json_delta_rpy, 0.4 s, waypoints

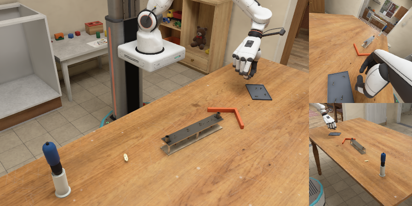R 640 126 89, 15 2 -99, 8 -100 -1, 0, tips 24 51 155, 26 83 156, 9 62 105, -14 57 94, -31 55 84. Base. Camera 1175 -1041 717, -60 58 -55, 69 72 1

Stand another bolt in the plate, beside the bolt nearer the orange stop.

{"arm": {"position": {"x": -5.5, "y": 48.3, "z": -22.2}, "rotation": {"roll": -0.9, "pitch": -9.8, "yaw": -22.6}, "thumb": {"thumb_x": 0.0, "thumb_y": 0.0, "thumb_z": -0.3}, "index": {"index_x": -0.1, "index_y": -0.2, "index_z": 0.0}, "middle": {"middle_x": -0.1, "middle_y": 0.2, "middle_z": 0.3}, "ring": {"ring_x": -0.1, "ring_y": 0.1, "ring_z": -0.5}, "little": {"little_x": 0.5, "little_y": 0.2, "little_z": -0.2}}, "base": {"forward": -0.1, "left": -0.2, "turn_left": 0.0}}
